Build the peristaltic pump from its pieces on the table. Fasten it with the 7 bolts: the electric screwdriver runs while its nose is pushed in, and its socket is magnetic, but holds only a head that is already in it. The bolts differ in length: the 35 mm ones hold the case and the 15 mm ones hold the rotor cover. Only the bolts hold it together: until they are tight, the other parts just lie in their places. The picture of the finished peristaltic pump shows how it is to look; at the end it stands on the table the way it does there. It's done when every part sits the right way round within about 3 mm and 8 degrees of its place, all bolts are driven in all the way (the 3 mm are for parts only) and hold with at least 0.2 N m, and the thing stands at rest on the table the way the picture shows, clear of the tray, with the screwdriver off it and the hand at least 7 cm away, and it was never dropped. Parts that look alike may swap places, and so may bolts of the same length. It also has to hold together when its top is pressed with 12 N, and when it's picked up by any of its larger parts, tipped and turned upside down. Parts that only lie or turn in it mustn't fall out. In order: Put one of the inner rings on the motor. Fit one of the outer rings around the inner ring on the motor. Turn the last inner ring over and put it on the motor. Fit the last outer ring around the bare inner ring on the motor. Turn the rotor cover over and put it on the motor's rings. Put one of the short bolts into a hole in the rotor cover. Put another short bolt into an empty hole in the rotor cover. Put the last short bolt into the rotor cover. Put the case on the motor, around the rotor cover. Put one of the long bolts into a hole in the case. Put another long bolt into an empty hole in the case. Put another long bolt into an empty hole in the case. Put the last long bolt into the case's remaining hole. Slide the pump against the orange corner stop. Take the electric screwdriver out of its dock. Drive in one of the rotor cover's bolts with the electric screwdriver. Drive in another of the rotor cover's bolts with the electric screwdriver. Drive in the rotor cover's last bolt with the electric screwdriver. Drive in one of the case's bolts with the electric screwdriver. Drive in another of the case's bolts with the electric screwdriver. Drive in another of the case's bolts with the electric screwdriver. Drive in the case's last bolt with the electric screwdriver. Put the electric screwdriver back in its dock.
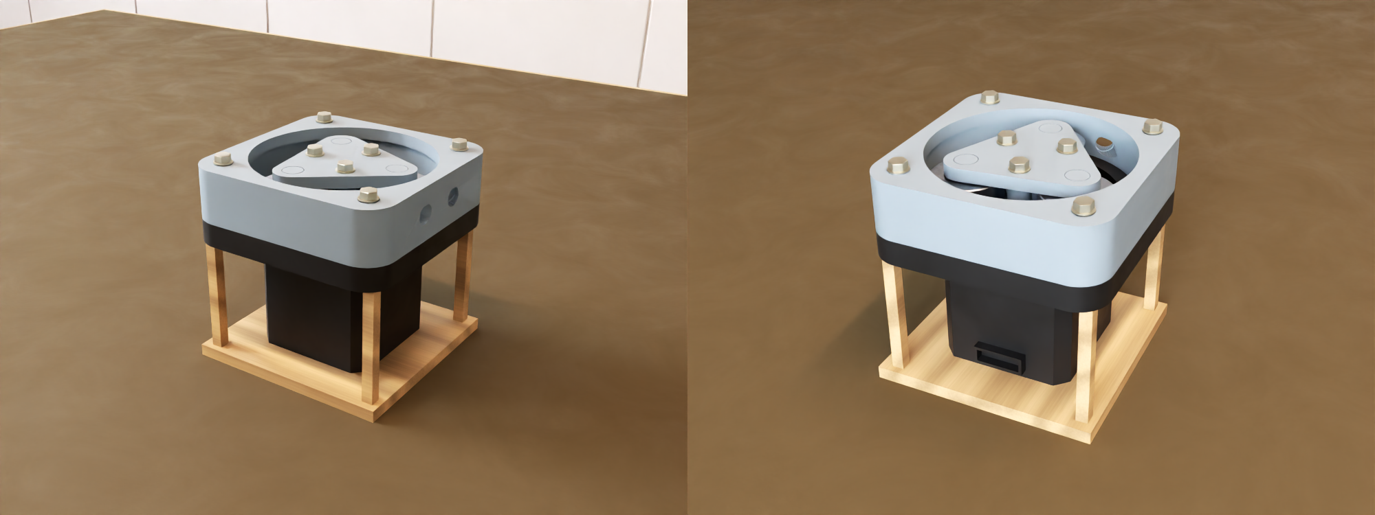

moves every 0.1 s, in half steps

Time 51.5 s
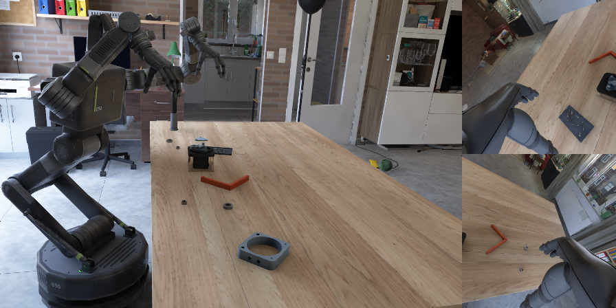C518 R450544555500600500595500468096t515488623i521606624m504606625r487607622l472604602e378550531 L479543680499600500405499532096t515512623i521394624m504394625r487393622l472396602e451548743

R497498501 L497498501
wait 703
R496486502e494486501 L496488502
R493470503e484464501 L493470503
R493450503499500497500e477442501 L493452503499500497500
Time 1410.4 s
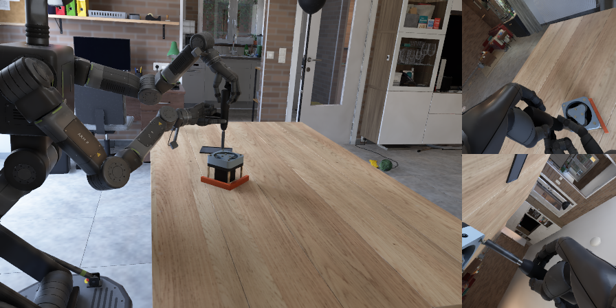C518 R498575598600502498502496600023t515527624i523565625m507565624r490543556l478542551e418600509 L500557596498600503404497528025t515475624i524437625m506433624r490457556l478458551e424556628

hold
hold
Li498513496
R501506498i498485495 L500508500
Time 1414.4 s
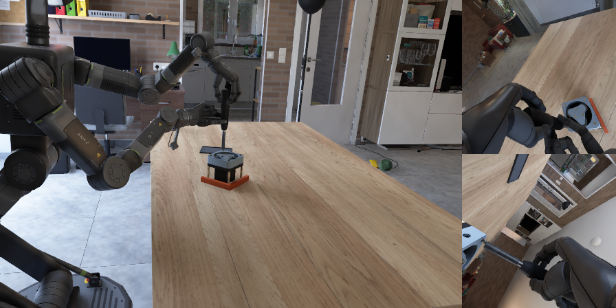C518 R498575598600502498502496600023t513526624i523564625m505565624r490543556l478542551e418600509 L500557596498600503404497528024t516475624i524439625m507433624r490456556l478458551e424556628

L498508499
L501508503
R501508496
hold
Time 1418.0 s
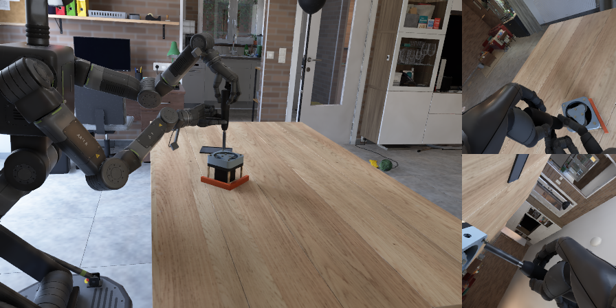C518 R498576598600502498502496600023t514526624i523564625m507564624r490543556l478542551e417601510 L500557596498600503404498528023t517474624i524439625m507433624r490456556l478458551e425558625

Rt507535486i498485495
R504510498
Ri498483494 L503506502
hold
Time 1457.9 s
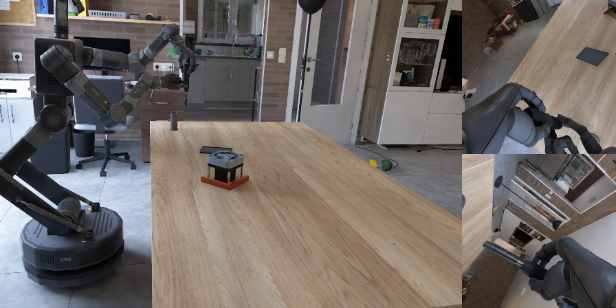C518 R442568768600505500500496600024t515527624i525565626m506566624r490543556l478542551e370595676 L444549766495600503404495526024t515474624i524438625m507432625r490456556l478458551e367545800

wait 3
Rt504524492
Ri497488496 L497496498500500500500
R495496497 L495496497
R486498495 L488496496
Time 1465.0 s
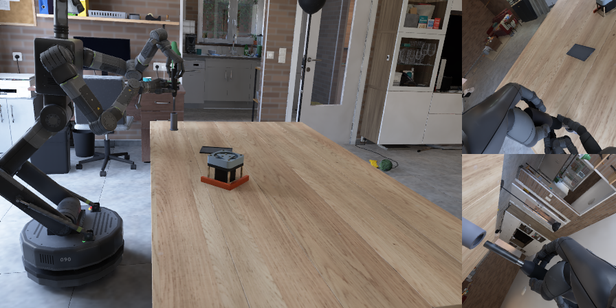C518 R426576765600505500500496600024t514527624i524565625m505566624r490543556l478542551e360604672 L428556763495600503404495526024t515474624i524438625m507432625r490456556l478458551e361556807

hold
hold
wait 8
Lm500515494
hold
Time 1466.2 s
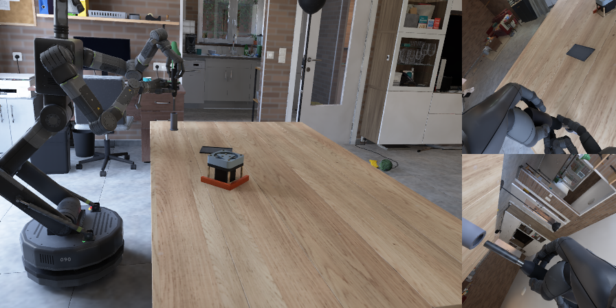C518 R426576765600505500500496600024t514527624i524565625m505566624r490543556l478542551e360604672 L428556763495600503404495527024t515474624i524438625m506432625r490456556l478458551e361556807

hold
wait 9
R499498497 L499498497t498475491
R499500497 L499500497
R499504497 L499506497
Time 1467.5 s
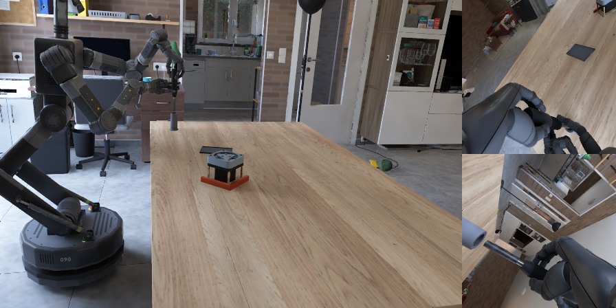C518 R426576765600505500500496600024t514527624i524565625m505565624r490543556l478542551e360604672 L428557763495600503404494526024t515474624i524438625m506432625r490456556l478458551e362556806

R498508496 L497510498
R498512496 L497512501
R496514495498500499500 L497516501
R498520496 L497522501500500500500
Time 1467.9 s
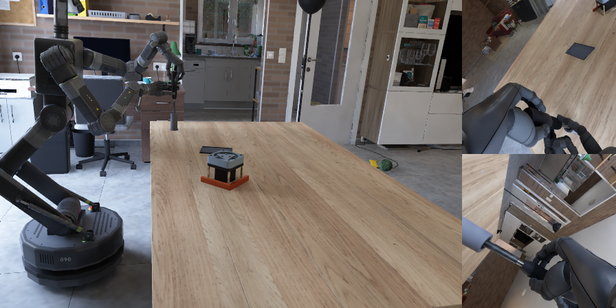C518 R426579765600505500500497600024t514527624i524565625m505566624r490543556l478542551e359605671 L428560763495600503404495527024t515474624i524438625m506432625r490456556l478458551e361558807

R498526496 L497526501
R499532497 L497532501
R499536497 L497536498
R499542497 L497540498
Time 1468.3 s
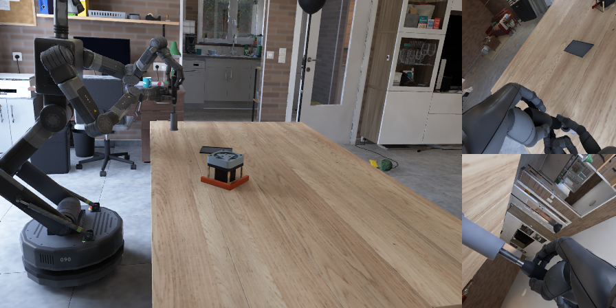C518 R426587765600504500500497600024t514527624i523565625m505565624r490543556l478542551e355607670 L427568763495600502404495527024t515474624i524438625m506432625r490456556l478458551e358563808

R499544497 L498544499
R499542497 L498540499
R499536497 L498534499
R499526497 L498526499
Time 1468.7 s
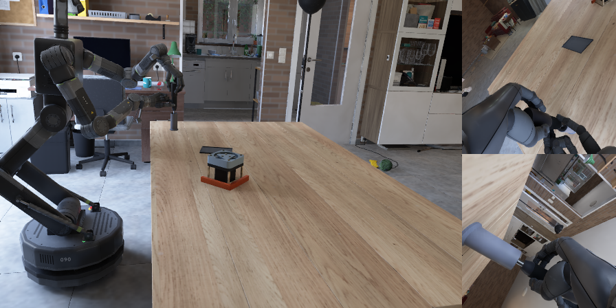C518 R426596765600504500500497600024t514527624i523565625m505565624r490543556l478542551e351609670 L427576763495600502404495527024t515474624i524438625m506432625r490456556l478458551e355568808

R498516496 L499516497
R498506496 L498506499
L498502499
Rt501524492 L498498499
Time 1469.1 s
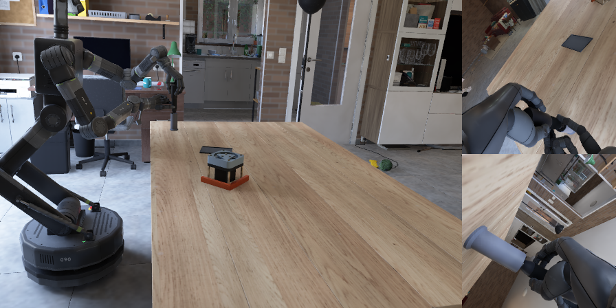C518 R426597765600504500500497600024t514527624i523565625m505566624r490543556l478542551e350609670 L428578763495600502404495527024t515474624i524438625m506432625r490456556l478458551e354570808

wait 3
R498498499 L498498499
R498498499503500499500
R498500499m500486494 L498502499
R499502497 L498504499
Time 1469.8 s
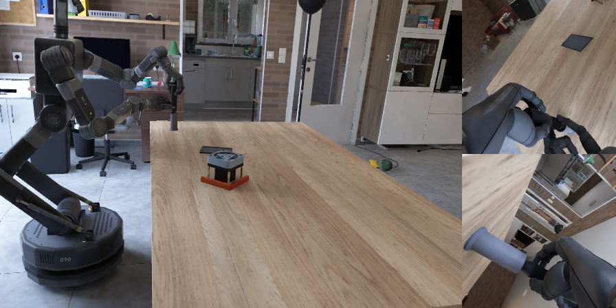C518 R426598765600504500500496600024t514527624i523565625m506566624r490543556l478542551e349609670 L428579763495600502404495527024t515474624i524438625m506432625r490456556l478458551e354570808

R499504497 L498504499
R498506496 L498506499
R497506498 L498506499
R498506499 L498506499
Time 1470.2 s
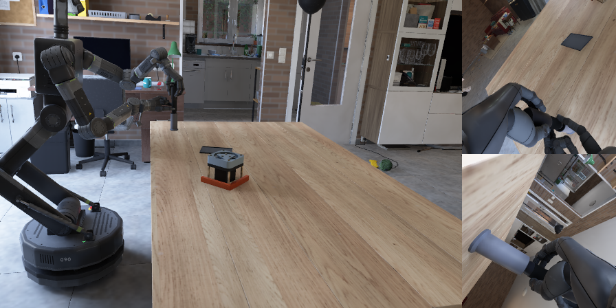C518 R426600765600504500500496600024t514527624i523565625m506566624r490543556l478542551e348610670 L428581763495600502404495527024t515474624i524438625m506432625r490456556l478458551e354571809

R499506497t502524492 L498506499
R498504496 L499504497
R498502496 L498502499
hold
hold
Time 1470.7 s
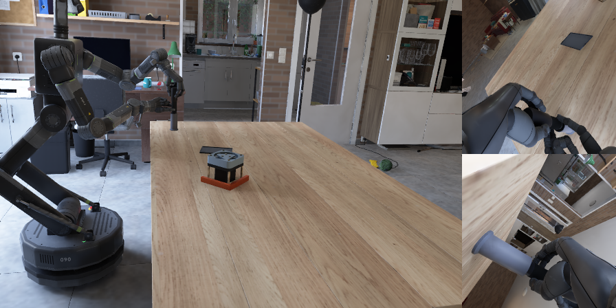C518 R426601765600504500500496600024t514527624i523565625m506566624r490543556l478542551e347610670 L428582763495600502404495527024t515474624i524438625m506432625r490456556l478458551e353571809

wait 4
Rt501514496i499493498m500492497 Lt499486496i500503499m500509497
Rt500501500i500499500m500499500 Lt500499500i500501500m500501500
Rt500499500i500501500m500501500 L498500499503500499500t500501500i500499500m500499500
Rt500499500i500502500m500501500 Lt500501500i500498500m500499500
Rt500498500i500502500m500502500 Lt499501500i500497500m500498500
Rt500498500i500502500m500502500 L499498497t499502500i499497500m500498500
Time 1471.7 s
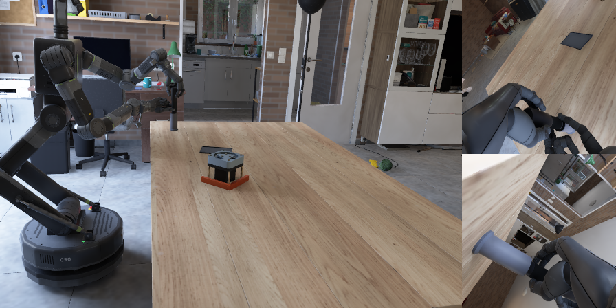C518 R426601765600504500500496600029t514524624i524568626m506568625r490543556l478542551e347610670 L428582763495600503404495527029t516477624i524436625m507430625r490457556l478458551e353571809

R498498499t501493500i500508500m500508500r500499502l500499502 L499498497t499507500i499488500m500492500r500501502l500501502
Rt501489500i500512500m500513500r500500504l500499503 Lt499513500i500484500m500487500r500502506l501503503
Rm500509500r500499504l501497504 Lt500510500i500485500r500501504l501502505
Rr500497504l501499505 Lm499495500r500503504
